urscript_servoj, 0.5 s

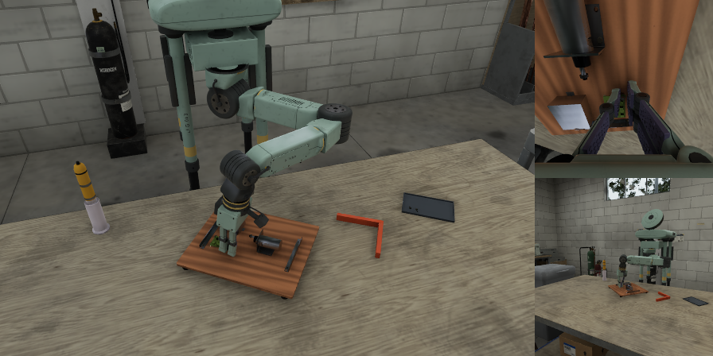R joints -47 90 86 112 81 88 -115, 663 -105 44, -7 -15 -99, 77 -63 4, 11. Torso joints 600. Base. Camera 1392 -207 779, -78 22 -58, 28 96 -1
servoj([-0.8264, 1.5661, 1.4932, 1.9555, 1.4172, 1.5394, -2.0133])
rq_move(232)
set_torso([0.600])
set_base([0.000, 0.000, 0.0000])

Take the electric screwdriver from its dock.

servoj([-0.8235, 1.5769, 1.4572, 1.9513, 1.3944, 1.5690, -2.0178])
set_torso([0.598])
